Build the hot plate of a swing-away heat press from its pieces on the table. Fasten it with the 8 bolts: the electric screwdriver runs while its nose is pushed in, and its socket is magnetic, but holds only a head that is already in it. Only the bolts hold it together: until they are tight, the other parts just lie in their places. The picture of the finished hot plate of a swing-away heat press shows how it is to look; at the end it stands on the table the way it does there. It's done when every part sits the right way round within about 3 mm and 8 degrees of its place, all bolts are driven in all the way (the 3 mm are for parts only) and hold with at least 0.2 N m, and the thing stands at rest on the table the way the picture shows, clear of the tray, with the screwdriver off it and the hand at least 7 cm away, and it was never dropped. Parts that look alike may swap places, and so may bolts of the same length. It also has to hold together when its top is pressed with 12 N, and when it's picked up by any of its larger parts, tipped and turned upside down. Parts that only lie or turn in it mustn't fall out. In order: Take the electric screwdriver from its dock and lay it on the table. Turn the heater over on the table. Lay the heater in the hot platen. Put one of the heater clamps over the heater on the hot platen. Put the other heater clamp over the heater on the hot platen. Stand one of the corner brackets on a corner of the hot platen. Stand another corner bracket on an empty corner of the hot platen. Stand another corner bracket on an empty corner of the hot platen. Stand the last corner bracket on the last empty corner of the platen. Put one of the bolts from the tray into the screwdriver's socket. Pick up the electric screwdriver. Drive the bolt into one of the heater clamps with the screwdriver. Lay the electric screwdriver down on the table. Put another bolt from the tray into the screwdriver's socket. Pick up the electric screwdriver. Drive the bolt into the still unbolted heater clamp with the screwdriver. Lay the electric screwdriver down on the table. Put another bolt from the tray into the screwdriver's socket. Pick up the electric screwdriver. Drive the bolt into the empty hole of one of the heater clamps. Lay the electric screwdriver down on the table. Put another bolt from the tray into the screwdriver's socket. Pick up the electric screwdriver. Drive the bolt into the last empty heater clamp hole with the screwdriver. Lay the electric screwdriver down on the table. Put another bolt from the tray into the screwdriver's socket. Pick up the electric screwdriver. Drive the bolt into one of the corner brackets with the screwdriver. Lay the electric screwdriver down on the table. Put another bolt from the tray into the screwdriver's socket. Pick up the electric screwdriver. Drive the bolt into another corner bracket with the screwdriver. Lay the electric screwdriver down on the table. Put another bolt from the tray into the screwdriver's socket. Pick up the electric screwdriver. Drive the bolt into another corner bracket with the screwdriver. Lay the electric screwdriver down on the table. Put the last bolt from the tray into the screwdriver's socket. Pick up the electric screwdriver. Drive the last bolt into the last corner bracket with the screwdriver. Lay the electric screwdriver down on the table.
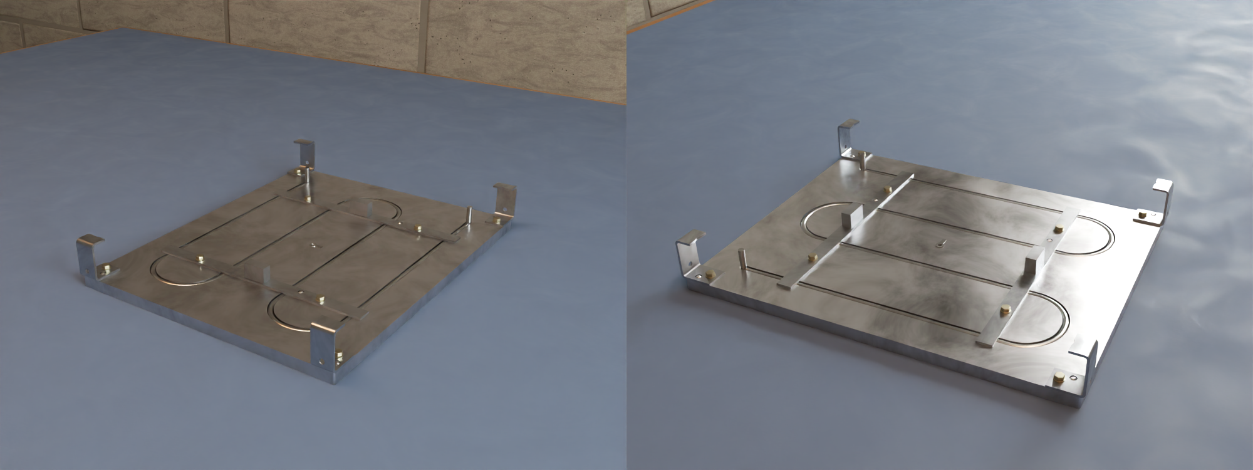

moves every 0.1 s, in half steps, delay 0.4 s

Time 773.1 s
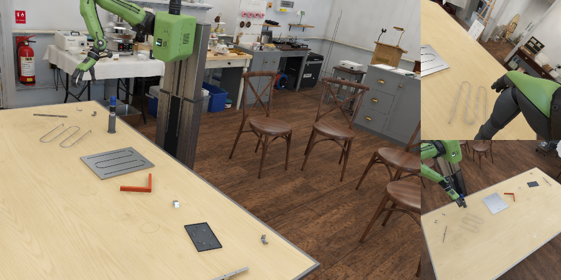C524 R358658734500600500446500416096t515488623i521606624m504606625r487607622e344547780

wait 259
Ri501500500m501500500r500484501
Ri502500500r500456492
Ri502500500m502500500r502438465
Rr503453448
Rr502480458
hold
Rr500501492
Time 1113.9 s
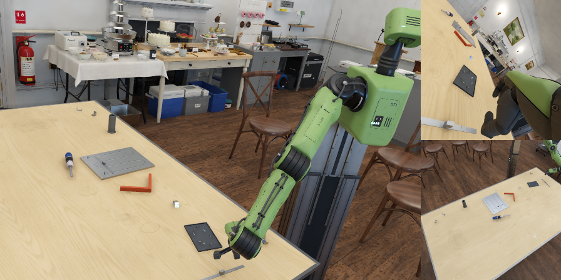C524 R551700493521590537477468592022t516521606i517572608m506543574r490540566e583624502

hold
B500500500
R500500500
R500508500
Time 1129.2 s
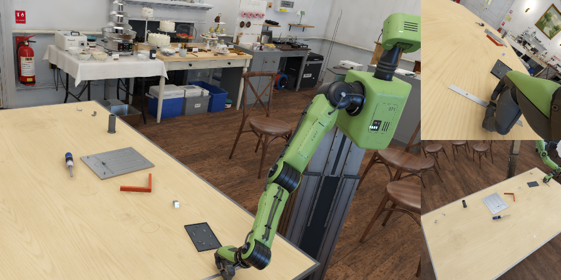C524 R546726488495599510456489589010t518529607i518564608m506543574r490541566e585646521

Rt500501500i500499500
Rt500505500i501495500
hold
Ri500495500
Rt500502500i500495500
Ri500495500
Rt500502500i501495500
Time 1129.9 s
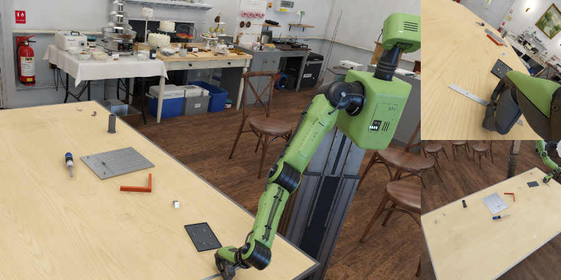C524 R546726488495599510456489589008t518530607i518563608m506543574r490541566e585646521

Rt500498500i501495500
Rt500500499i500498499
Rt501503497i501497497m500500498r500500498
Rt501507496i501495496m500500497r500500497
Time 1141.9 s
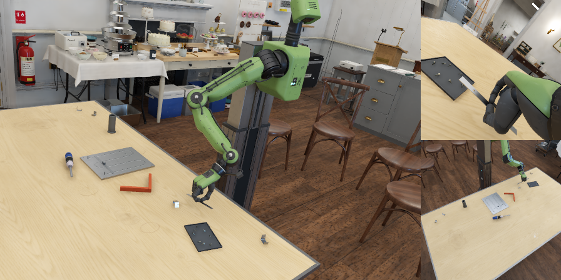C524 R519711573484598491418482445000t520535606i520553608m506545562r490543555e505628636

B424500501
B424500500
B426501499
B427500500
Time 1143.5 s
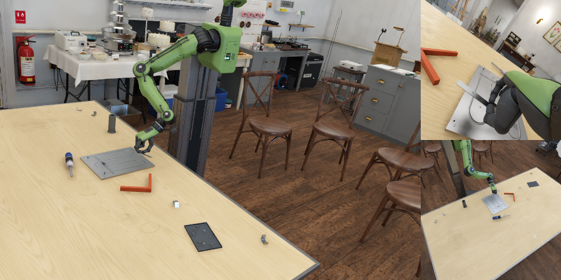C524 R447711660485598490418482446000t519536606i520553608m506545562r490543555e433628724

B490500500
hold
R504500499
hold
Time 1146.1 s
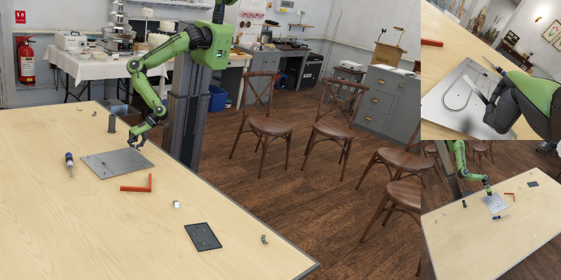C524 R438711672485598491418482446000t519535606i519553608m506545562r490543555e423628735

hold
hold
hold
hold
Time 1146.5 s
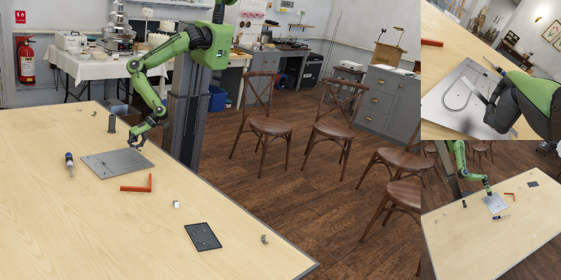C524 R438711672485598491418482446000t519535607i519553608m506545562r490543555e423628735

hold
hold
hold
hold
hold
hold
Rt499506497
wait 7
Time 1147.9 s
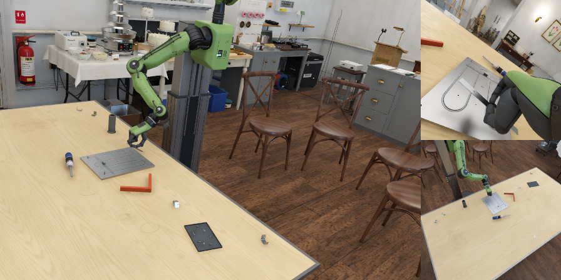C524 R438711672485598491418482446000t518535607i519553608m506545562r490543555e423628735

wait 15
Ri502493495
hold
hold
hold
hold
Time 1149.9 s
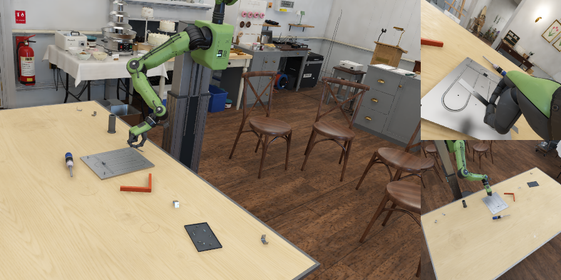C524 R438711672485598491418482446000t518535607i519553608m506545562r490543555e423628735

hold
hold
Rt501506497
hold
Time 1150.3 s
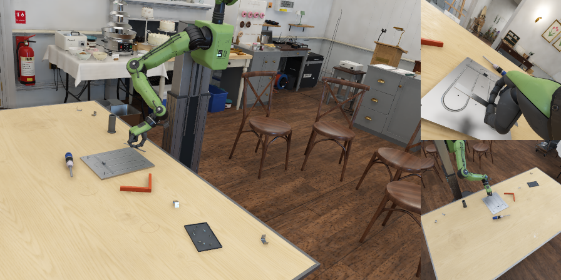C524 R438711672485598491418482446000t518535607i521553608m506545562r490543555e423628735

Rt501507497i500493496
hold
hold
hold
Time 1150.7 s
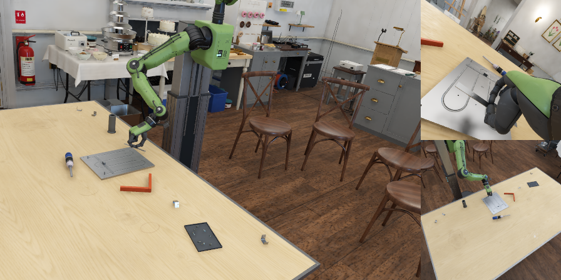C524 R438711672485598491418482446000t517536607i521553607m506545562r490543555e423628735

hold
hold
hold
Rt502508496
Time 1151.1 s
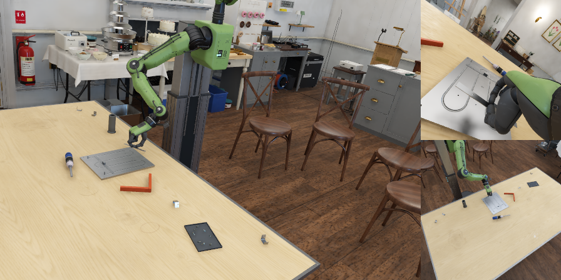C524 R438711672485598491418482446000t517536607i520553608m506545562r490543555e423628735

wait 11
Rt503508496
hold
hold
hold
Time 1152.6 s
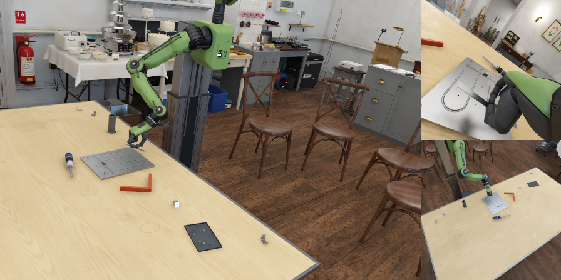C524 R438711672485598491418482446000t517536607i520553608m506545562r490543555e423628735

hold
hold
hold
hold
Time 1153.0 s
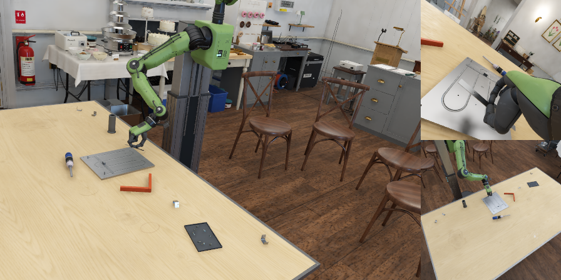C524 R438711672485598491418482446000t519536607i520553608m506545562r490543555e423628735

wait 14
Ri500494496
hold
hold
Ri501494497
hold
hold
Ri500493496
hold
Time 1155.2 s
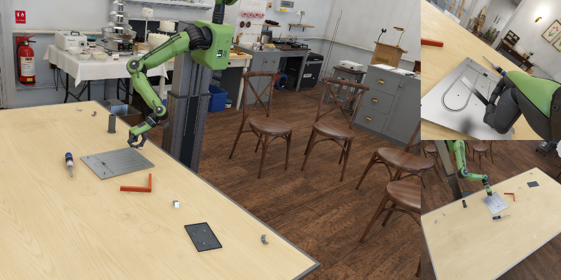C524 R438711672485598491418482446000t519536607i519553608m506545562r490543555e423628735

hold
Ri501494496
hold
hold
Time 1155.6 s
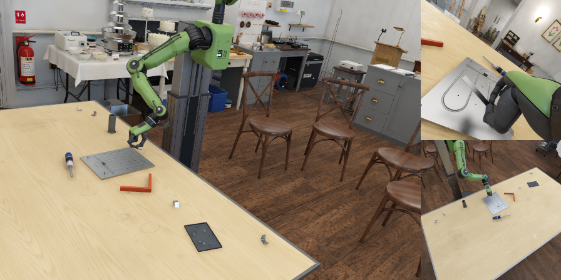C524 R438711672485598491418482446000t520536607i519553608m506545562r490543555e423628735

hold
Rt499507496
hold
hold
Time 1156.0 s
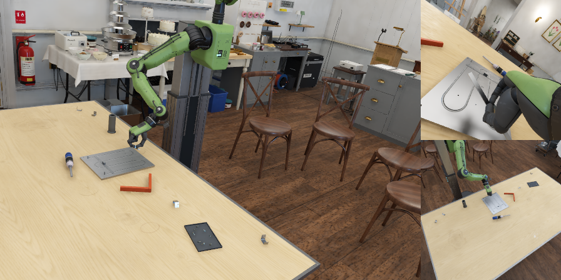C524 R438711672485598491418482446000t520536607i519553608m506545562r490543555e423628735

hold
hold
hold
hold
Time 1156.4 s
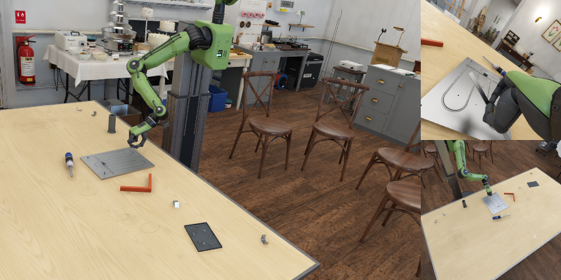C524 R438711672485598491418482446000t520536607i519553608m506545562r490543555e423628735

Ri501493496
hold
hold
hold
Rt499507496
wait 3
Ri502493495
Rt498507496
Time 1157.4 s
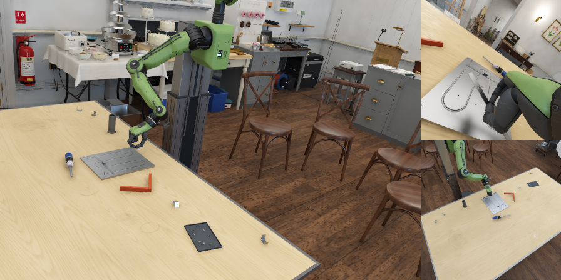C524 R438711672485598491418482446000t520536607i519553608m506545562r490543555e423628735

hold
Rt499508496i500492495
Ri500495498
hold
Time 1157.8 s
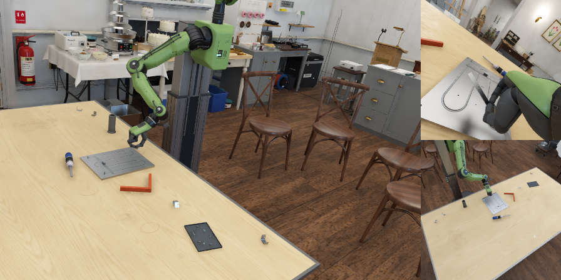C524 R438711672485598491418482446000t520536607i519553608m506545562r490543555e423628735

hold
Rt500507497i500495497
hold
hold
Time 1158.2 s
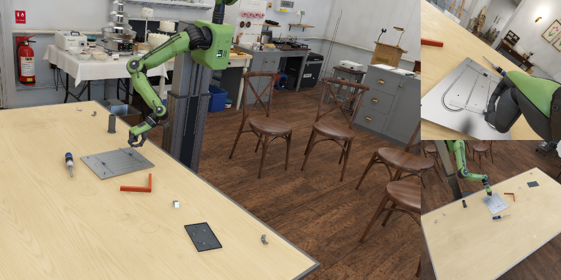C524 R438711672485598491418482446000t518539605i520550606m506545562r490543555e423628735

hold
hold
hold
hold
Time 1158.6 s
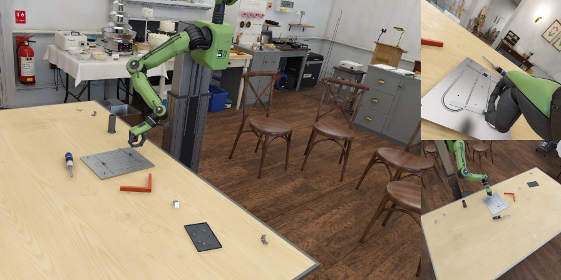C524 R438711672485598491418482446000t517539606i520550607m506545562r490543555e423628735

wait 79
R498502502502496500500t501505497i501496497m500500501r500500501
R489508504506488501500t501500499i500503499m500500502r500499504
R481516507508482501500t500493501i498511501m500500506r500500507
R473524505512480502500t500490502i498514501m500500508r500498509
R475530504512482502500t500491503m500499508
R486530502508490499500t500495500
R498526500505498497500m500499503
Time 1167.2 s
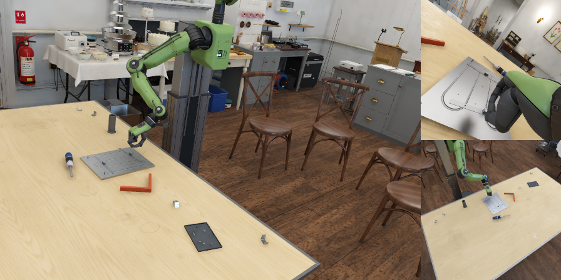C524 R437712672485598492420483442000t518539605i520551606m506545563r490543557e423627736

R506520499503502496500
R506514501500504498500m500500501
hold
hold
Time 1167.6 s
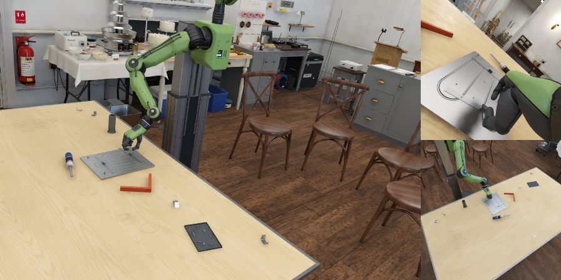C524 R432718673485599497428487432010t518530607i518564607m506544572r490541566e422627737

hold
hold
hold
hold
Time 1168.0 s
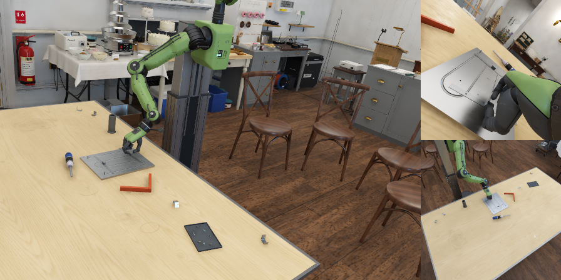C524 R433721673486599499426489434010t518529606i518565607m506544574r490541566e424630738

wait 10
R500504500502498500500
R498510500
R498512498502498498500
R498510498
hold
R500502500
hold
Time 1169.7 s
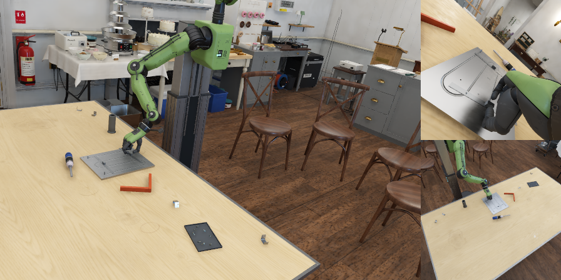C524 R433722673486599499427489433010t518529606i518565607m506544574r490541566e424631738

hold
hold
Rt500502500i500498500
Rt500505500i500495500
hold
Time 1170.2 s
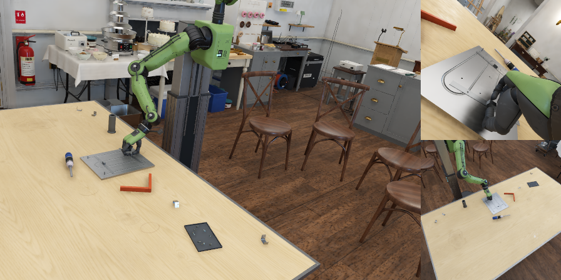C524 R433723673487599500427490432010t518529606i518565607m506544574r490541566e425632738

Ri501495500
Ri501495500
Rt500501500i501495500
Rt500502500i500495500
Rt500503500i500495500
Rt500503500i500496500
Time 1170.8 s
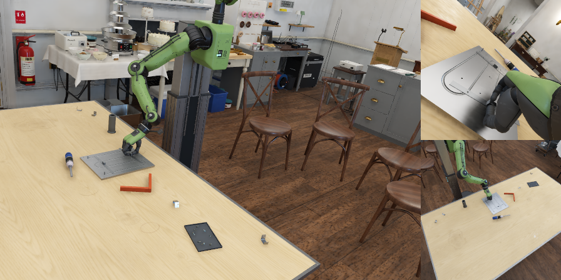C524 R433723673487599500427490432003t518534606i518560608m506544574r490541566e425632738

Rt500501499i500499499
Rt501503497i501496496m500500497r500500498
Rt501506496i502494495r500500497
Ri501494496m500500497
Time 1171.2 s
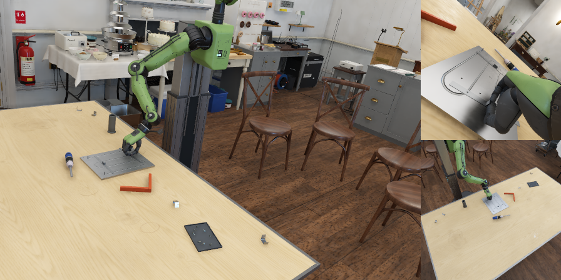C524 R433723673487599500427490432000t518535607i519554609m506544574r490541566e425632738

Rt500507497i501493497m500500497r500500497
Rm500500497r500500497
Rm500500497
Rm500500497r500500497
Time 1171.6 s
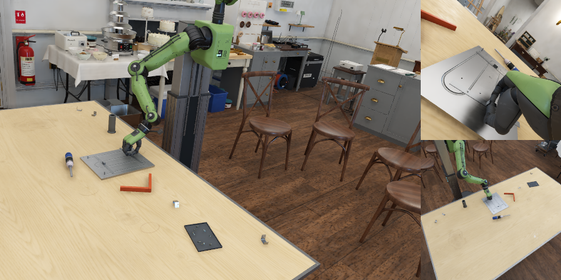C524 R433723673487599500427490432000t518535606i520554608m506544571r490541563e425632738

Rm500500497
R502494500m500500497r500501497
R502488500m500500497
R500484500498500502500m500501498r500501498
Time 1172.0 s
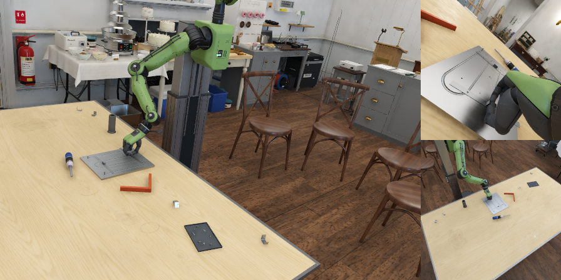C524 R433723673487599500427490432000t518535606i519554608m506544568r490541560e425632738

R500484500498500502500m500501498r500501499
R500488500r500501499
R502494500i501493495
hold
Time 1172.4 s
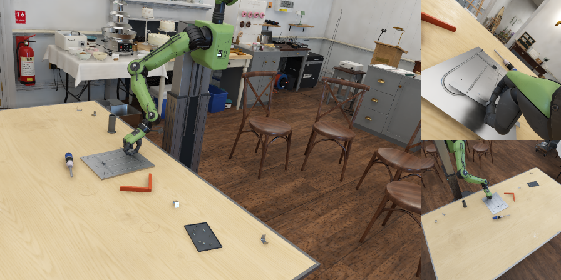C524 R433722673486599499427489432000t518535606i519554608m507544564r490542557e424631738

Rr500501500
hold
hold
hold
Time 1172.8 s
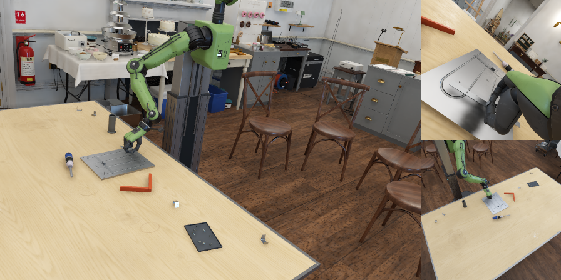C524 R433720673486599498427488432000t518535606i519554608m507545562r490543556e423629737

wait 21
R501500496500502500500
R502502488500506502500
R503502480500508502500
R506502475498510502500
R506504477498510502500
R507504481500510502500
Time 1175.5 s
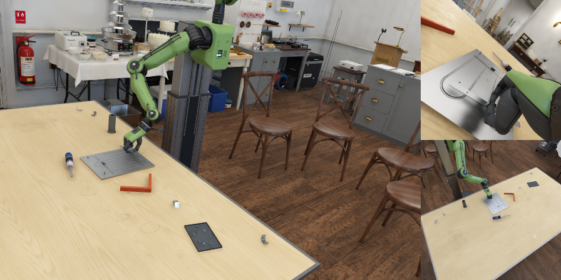C524 R433720672486599498427488433000t518535606i519553608m507545562r490544556e423629737

R506502487500508502500
R506500491500506502500
hold
R502498498
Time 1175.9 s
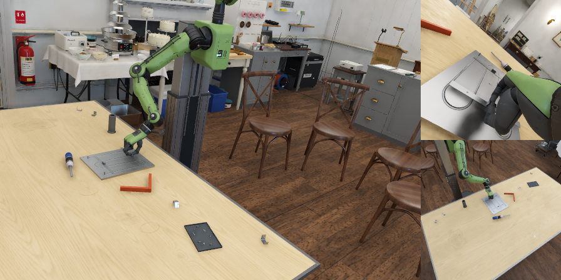C524 R434721667484599498422486439000t518535606i519553608m507545562r490544556e428634736

Rt501507497
hold
hold
hold
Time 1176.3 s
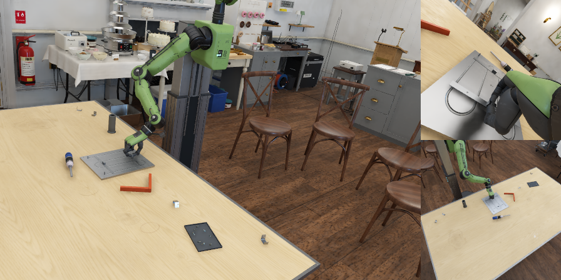C524 R435721666483599499420486441000t518535606i519553608m507545562r490544556e430637734

R500500500
hold
hold
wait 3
R502502500500502500500
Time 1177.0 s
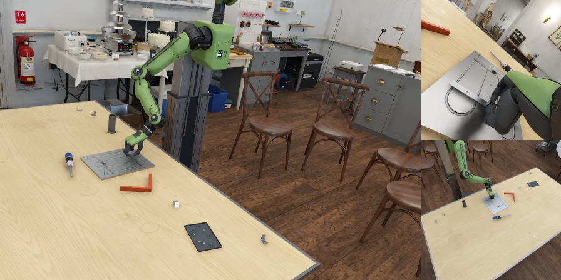C524 R435721666483599499420486441000t518535607i519553608m507545562r490544556e430637734

R502506498502502500500
hold
hold
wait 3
R500500500
